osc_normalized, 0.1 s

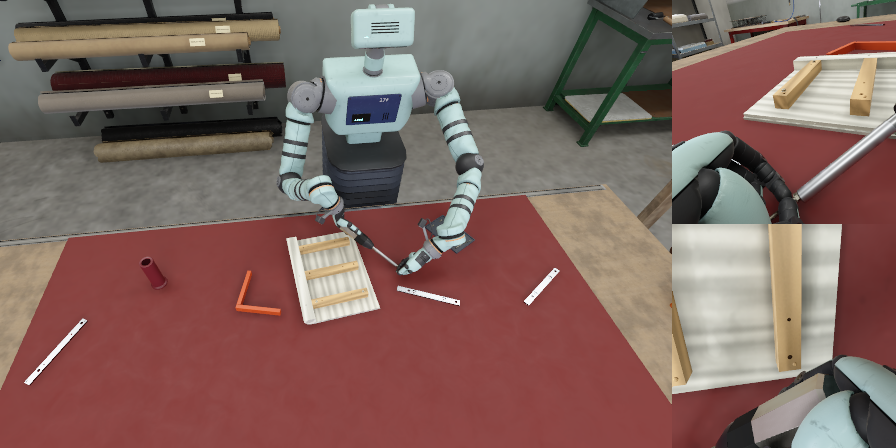R 512 -112 76, 53 74 -42, -52 -11 -85, 25, tips 14 20 104, 19 59 105, 4 55 105. L 612 10 3, -35 -45 -82, -80 60 0, 0, tips 15 -34 89, 16 -45 90, 5 -38 53. Base. Camera 1255 -294 981, -66 10 -75, 13 99 1

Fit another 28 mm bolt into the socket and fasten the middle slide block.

[0.009, 0.008, 0.000, 0.000, 0.000, 0.000, 0.75, 0.000, 0.000, 0.000, 0.000, 0.000, 0.000, 0.000, 0.000, 0.000, 0.000, 0.000, 0.000, 0.000, 0.000, 0.000, 1.00, 0.000, 0.000, 0.000, 0.000, 0.000, 0.000, 0.000, 0.000, 0.000, 0.000, 0.000, 0.000]
